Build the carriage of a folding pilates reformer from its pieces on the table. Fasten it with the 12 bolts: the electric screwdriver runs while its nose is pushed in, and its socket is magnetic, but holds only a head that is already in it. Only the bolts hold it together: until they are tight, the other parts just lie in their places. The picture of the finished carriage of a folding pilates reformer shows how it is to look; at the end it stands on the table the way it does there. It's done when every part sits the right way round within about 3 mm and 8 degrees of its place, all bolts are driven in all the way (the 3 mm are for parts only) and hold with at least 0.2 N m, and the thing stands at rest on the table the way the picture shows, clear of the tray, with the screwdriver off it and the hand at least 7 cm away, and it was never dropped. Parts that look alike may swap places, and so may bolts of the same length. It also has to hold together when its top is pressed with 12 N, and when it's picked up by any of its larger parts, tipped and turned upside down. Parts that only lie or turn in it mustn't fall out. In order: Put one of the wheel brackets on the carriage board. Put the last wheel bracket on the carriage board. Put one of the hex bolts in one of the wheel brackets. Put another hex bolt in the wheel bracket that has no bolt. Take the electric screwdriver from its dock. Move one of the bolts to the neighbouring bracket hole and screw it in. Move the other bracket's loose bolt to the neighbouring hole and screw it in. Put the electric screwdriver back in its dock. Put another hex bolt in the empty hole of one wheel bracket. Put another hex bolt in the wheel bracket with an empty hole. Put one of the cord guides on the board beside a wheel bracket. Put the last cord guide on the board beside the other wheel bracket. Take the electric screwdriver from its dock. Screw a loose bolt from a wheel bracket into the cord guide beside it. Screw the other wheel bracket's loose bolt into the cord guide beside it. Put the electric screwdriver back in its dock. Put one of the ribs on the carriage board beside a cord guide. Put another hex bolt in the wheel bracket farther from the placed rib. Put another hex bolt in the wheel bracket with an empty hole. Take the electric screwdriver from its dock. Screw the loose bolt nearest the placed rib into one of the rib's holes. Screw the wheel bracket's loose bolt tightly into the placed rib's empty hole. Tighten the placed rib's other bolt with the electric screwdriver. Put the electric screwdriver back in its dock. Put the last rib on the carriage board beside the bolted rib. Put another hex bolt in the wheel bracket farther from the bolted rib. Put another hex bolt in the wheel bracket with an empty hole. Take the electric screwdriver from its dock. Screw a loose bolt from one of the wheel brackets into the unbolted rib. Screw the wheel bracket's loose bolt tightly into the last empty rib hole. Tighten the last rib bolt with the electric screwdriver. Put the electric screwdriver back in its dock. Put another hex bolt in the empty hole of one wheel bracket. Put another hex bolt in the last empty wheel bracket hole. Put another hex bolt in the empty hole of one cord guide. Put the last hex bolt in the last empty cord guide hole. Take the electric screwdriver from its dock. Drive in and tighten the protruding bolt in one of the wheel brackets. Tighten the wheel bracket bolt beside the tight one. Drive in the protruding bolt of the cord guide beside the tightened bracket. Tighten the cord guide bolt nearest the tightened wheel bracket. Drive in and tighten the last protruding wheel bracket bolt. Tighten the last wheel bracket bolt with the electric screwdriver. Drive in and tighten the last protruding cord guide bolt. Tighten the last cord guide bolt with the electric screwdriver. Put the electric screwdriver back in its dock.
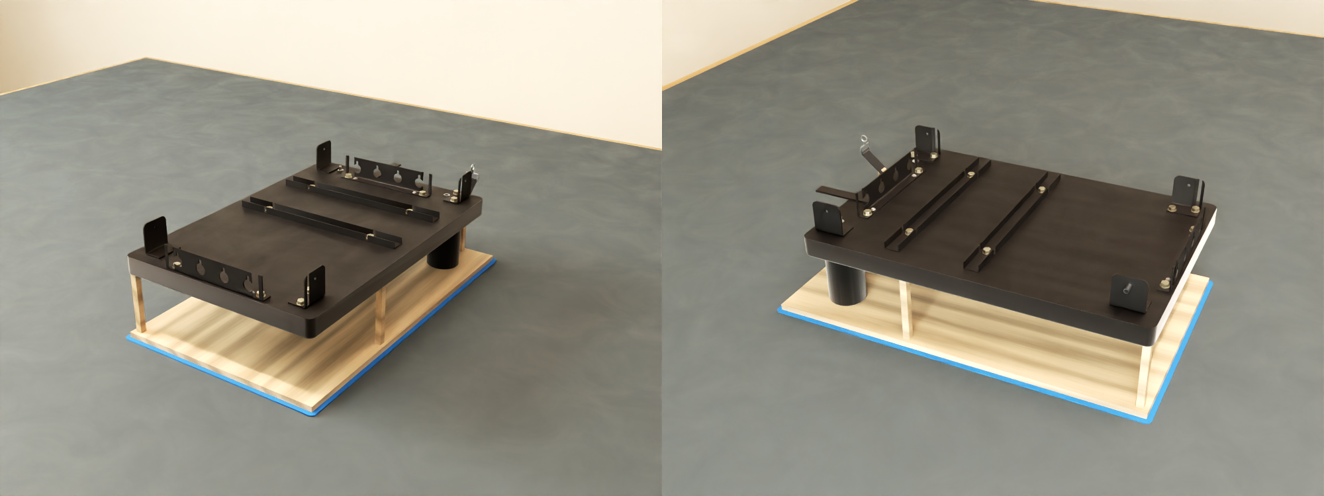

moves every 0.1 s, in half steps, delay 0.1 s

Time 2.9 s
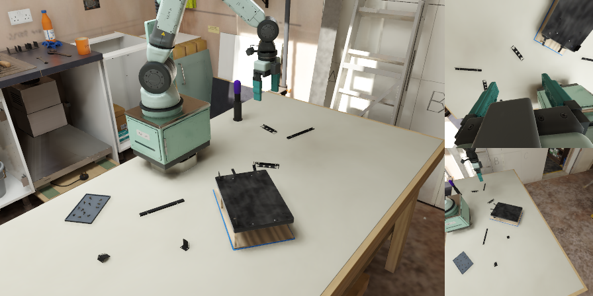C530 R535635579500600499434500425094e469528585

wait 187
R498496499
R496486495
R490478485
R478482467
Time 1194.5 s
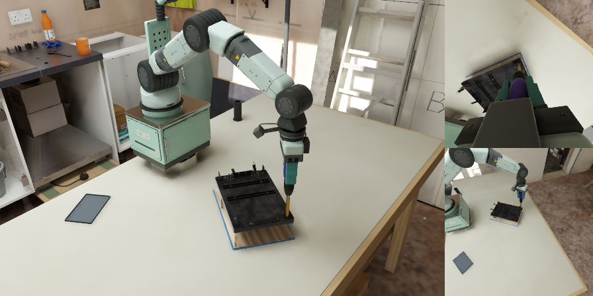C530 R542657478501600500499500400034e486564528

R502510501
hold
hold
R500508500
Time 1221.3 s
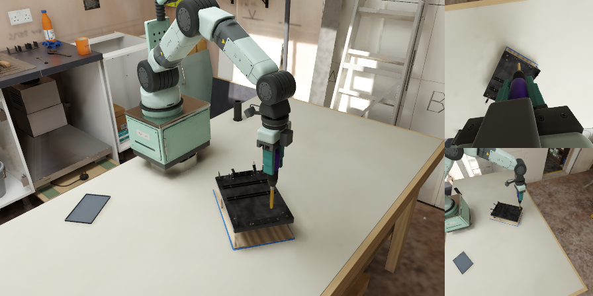C530 R532646475500600499442500419034e483556532

R516518504
R503514499
hold
hold
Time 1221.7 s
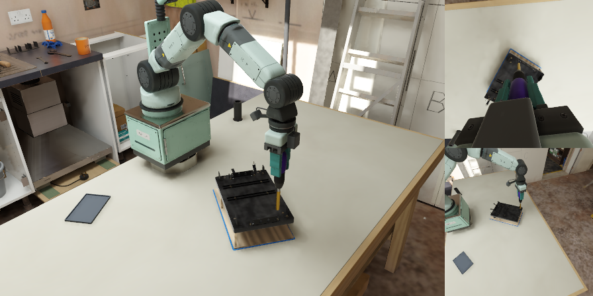C530 R534649475500600500443500418034e484558532

R500498500
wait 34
R500500500
R500508500
R500518500
R500526500
R501528498
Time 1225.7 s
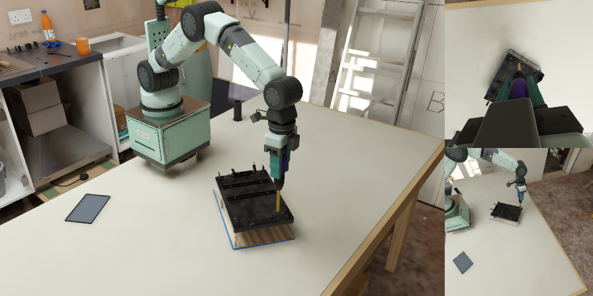C530 R534652475500600499443500418034e485559531

R501524498
R502518497
R501510498
hold
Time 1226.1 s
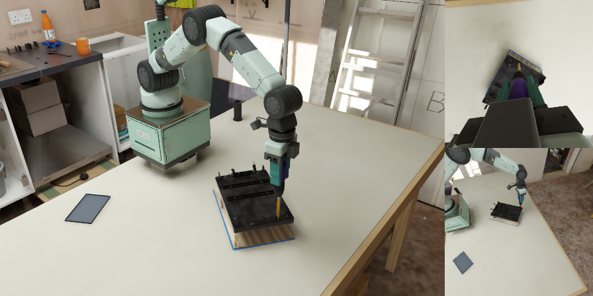C530 R535656475500600500443500418034e486562530

R500498500
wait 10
R498500499
hold
R500502500
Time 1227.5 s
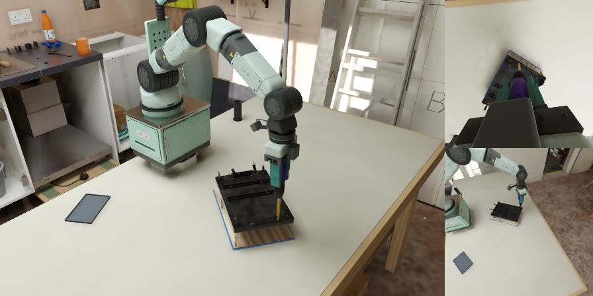C530 R534657474500600500443500418034e486562529

R500504500
R500504500
R500506500
R500508500500498500500
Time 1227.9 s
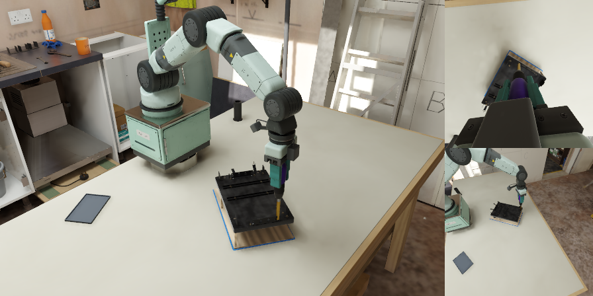C530 R534657474500600500443500418034e486562529

R500510500
hold
R500508500
R500508500
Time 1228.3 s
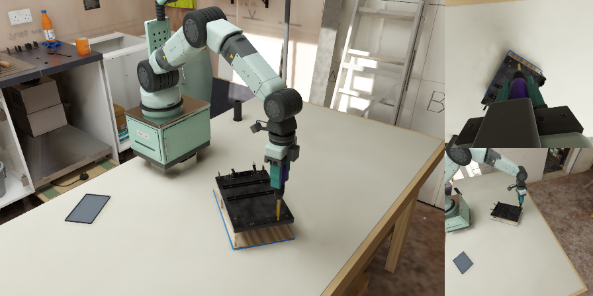C530 R534658474500600500443500418034e486562529

R500508500
R500508500
R500508500
hold
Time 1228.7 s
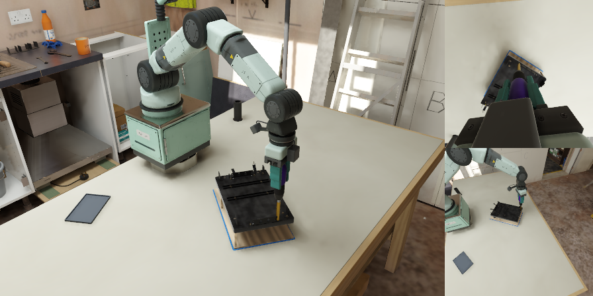C530 R535658474500600500443500418034e486562529

R500508500
hold
hold
R500508500
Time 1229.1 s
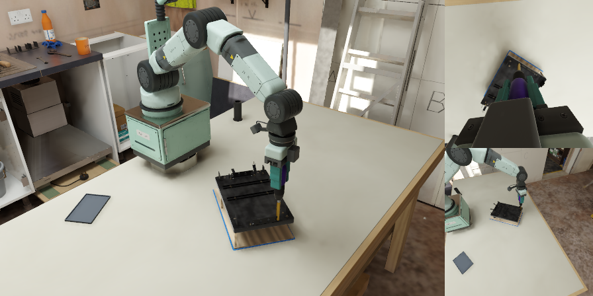C530 R535658474500600500443500418034e486563529

hold
hold
hold
hold
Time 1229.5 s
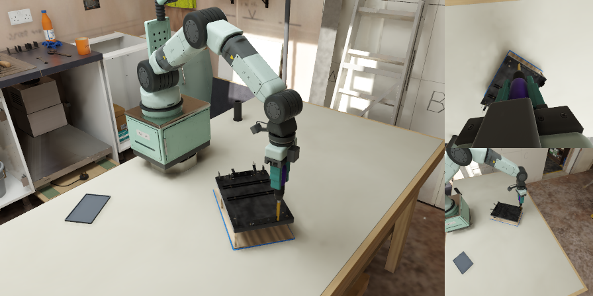C530 R535658474500600500444500417034e486563529

hold
hold
hold
hold
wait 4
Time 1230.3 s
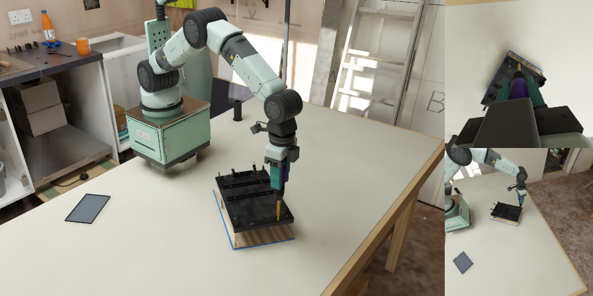C530 R535658474500600500443500418034e486563529

hold
hold
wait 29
R500506500
R500498500
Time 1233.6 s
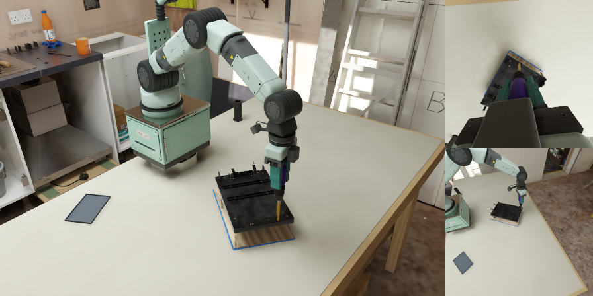C530 R535658474500600500443500418034e486563529

R500490500
R500486500
R499478502
R500466509
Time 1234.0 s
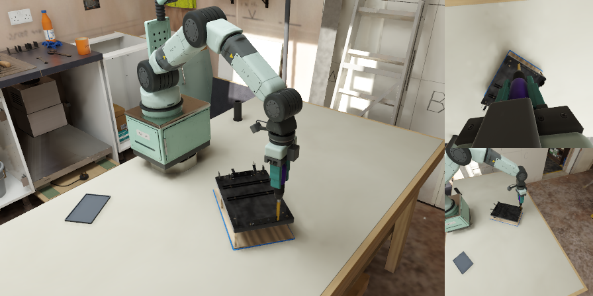C530 R534656474500600500443500418034e486561530

R500458521500498500500
R502458545500490500500
R505462572500482500500
R509470597500476500500
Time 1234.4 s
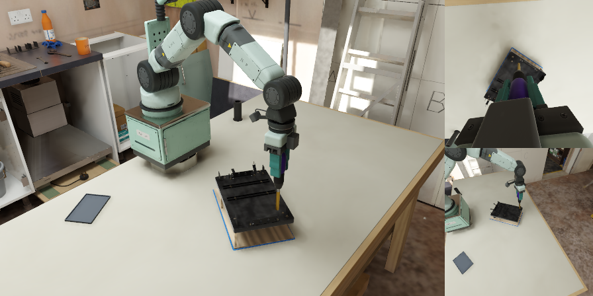C530 R534649481501600500447500415034e483553536

R509476606500472500500
R508484611502468501500
R507486610502466501500
R507490612500464500500
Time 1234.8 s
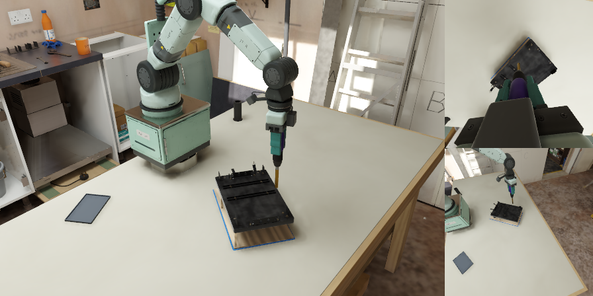C530 R536644503500600500466500406034e480543548

R505490609500462500500
R503492608500462500500
R501494599502462501500
R499494598502462501500
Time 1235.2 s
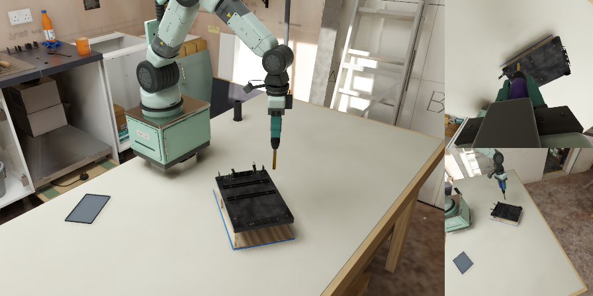C530 R537643526501600499493499400034e477537558

R498494596500462500500
R498494596500462500500
R495496594502460501500
R494496591500462500500
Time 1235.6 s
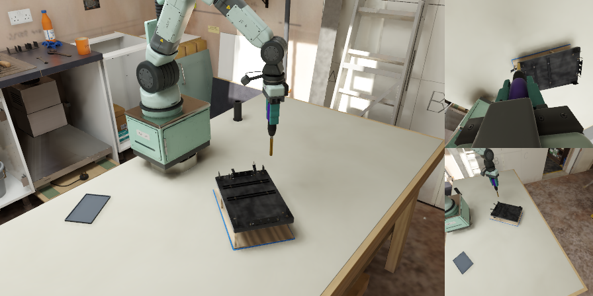C530 R536642546500600500521500402034e474533565

R492496590500462500500
R492496590500462500500
R491496592502460501500
R490498591502462501500
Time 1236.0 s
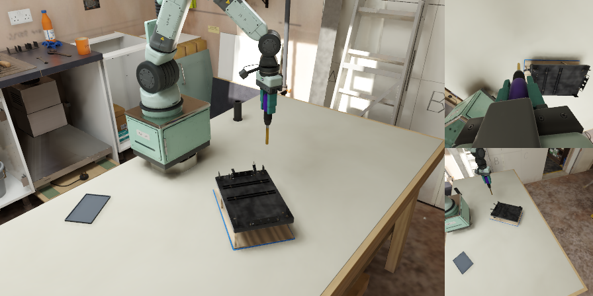C530 R534642567500600500550500414034e472530572

R489496593500462500500
R489496593500462500500
R489496593500462500500
R487498596502462501500
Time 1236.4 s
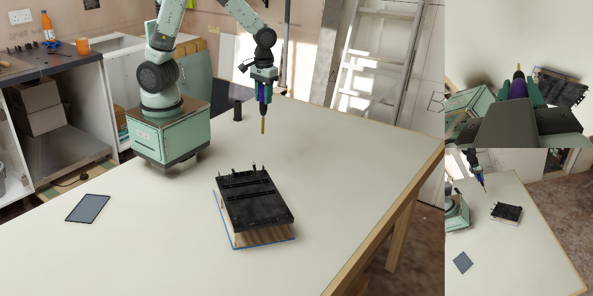C530 R532641585500600500570500428034e471529577

R487496596500462500500
R485496602500460500500
R486496605500462500500
R484498608502464501500
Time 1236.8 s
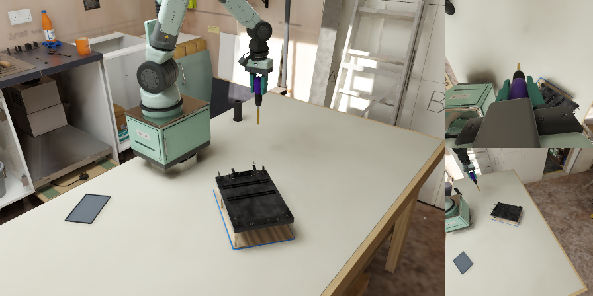C530 R529641605500600500587499451034e472529583

R483498610502464501500
R485498611503466499500
R484498613501468498500
R481498614500472500500
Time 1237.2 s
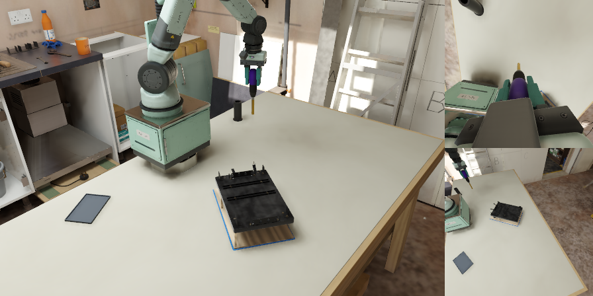C530 R525641628500600500597500474034e477531589

R481500611500478500500
R481502611502486501500
R478502612
R476504611500498500500
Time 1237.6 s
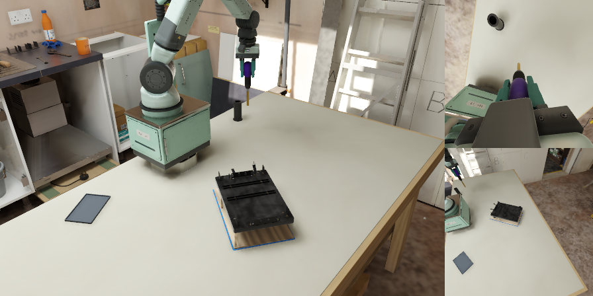C530 R520641655500600500599500488034e484535599

R474506610
R476512603
R475516601
R480522583
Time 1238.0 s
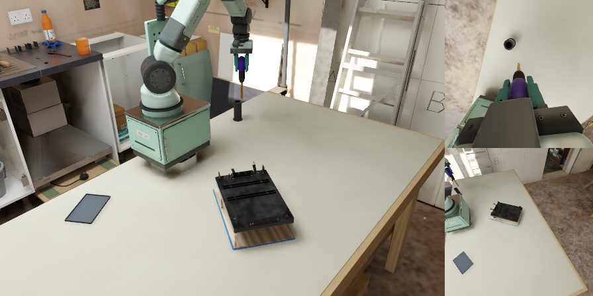C530 R515644677500600500599500488034e489542613

R484528565
R490534538
R496534516
R500522504
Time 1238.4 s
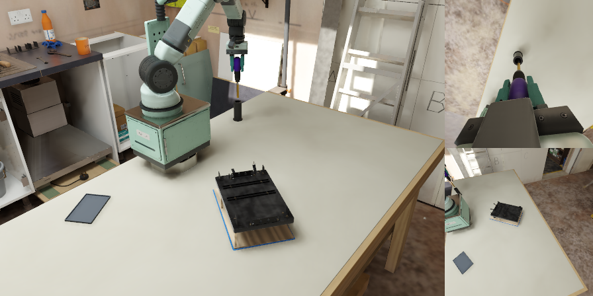C530 R512651686500600500599500488034e492547621

hold
hold
hold
Re494496503
hold
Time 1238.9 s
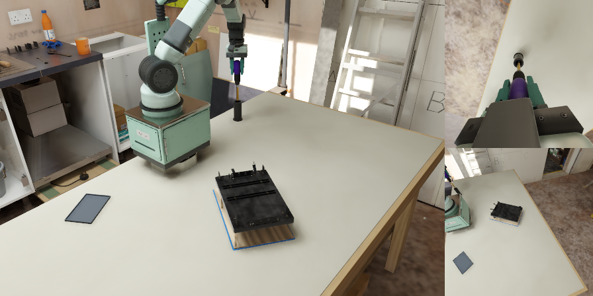C530 R512652686500600500599500488034e492547621

hold
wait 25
R500500500
R500504500
R500508500
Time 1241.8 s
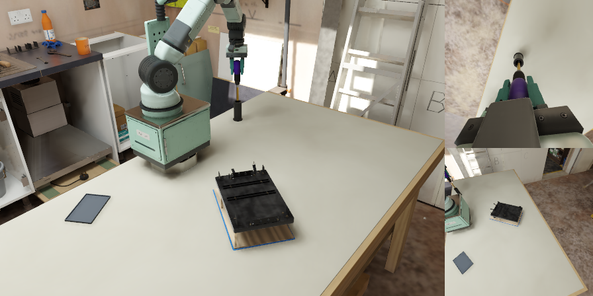C530 R512652686500600500599500488034e491547622

R499512502
R499514502
R500524500
R500536500
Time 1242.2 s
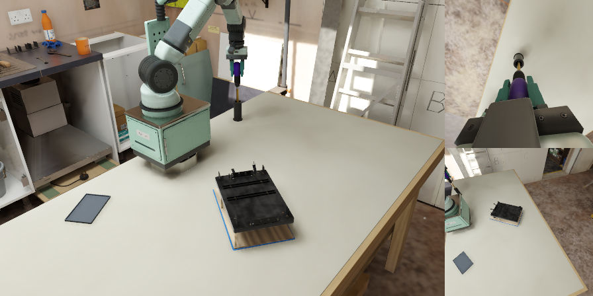C530 R512656687500600501599500488034e492549623

R500548500
R500556500
R500556500
R500554500
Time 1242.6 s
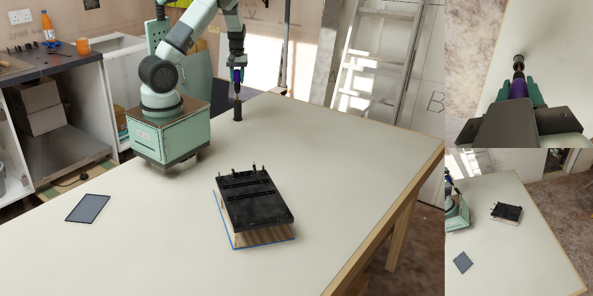C530 R512665687500600500599500488034e496554627

R500544500
R501534498
R500522500
R500512500
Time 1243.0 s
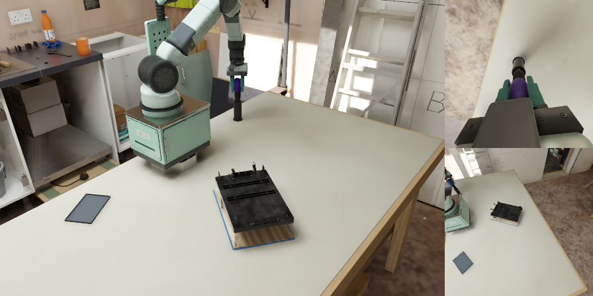C530 R512674687500600501599500488034e498558630

R500504500
hold
hold
hold
hold
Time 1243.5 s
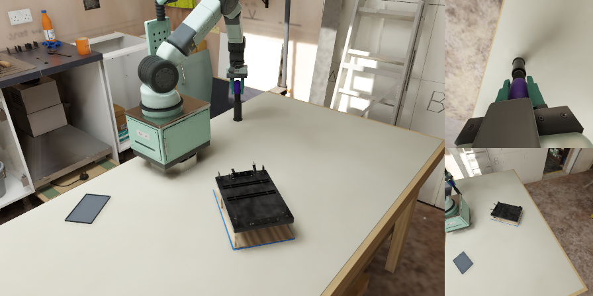C530 R512676687500600501599500488034e498559631

hold
R500500500500500500526
hold
hold
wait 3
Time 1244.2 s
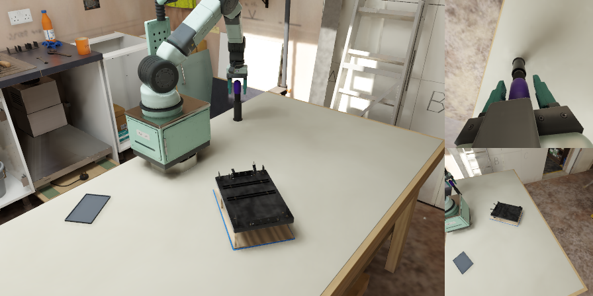C530 R512676687500600501599500488060e498559631

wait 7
R500498500500500500505
R500490500
R500480500
R500464500500500500497
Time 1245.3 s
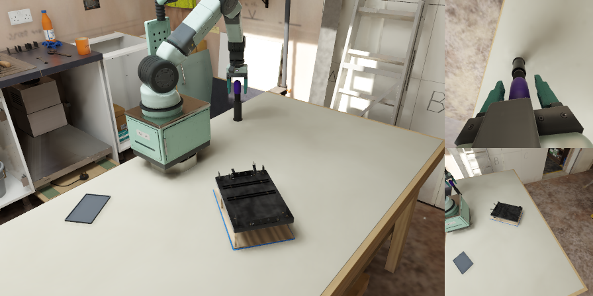C530 R512674687500600501599500488065e497558630

R500450500
R500442500
R500438500
R499440502
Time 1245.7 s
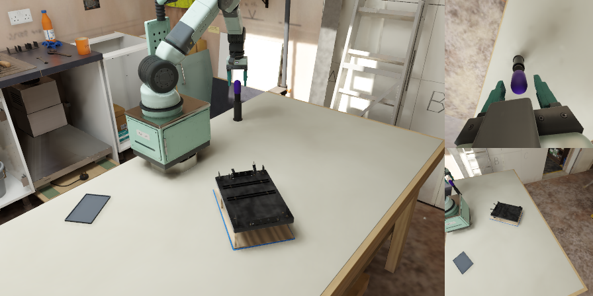C530 R512662687500600501599500488062e494552625

R500448500
R500460500
R500476500
R500488500
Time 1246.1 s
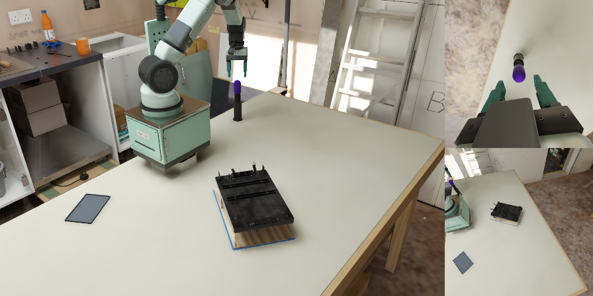C530 R512653687500600501599500488062e492548622

hold
hold
hold
Re493496505
hold
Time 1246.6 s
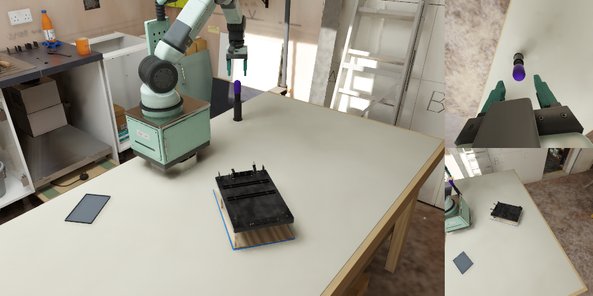C530 R512653687500600501599500488062e491548623

hold
hold
hold
hold
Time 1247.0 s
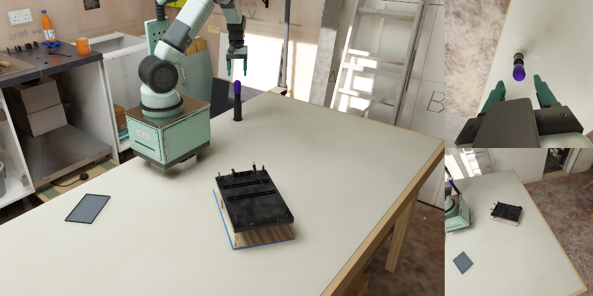C530 R512653686500600500599500488062e491547623

hold
hold
hold
hold
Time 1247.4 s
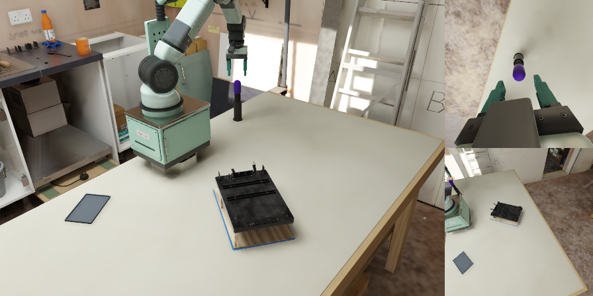C530 R512653686500600500599500488062e491547623

done
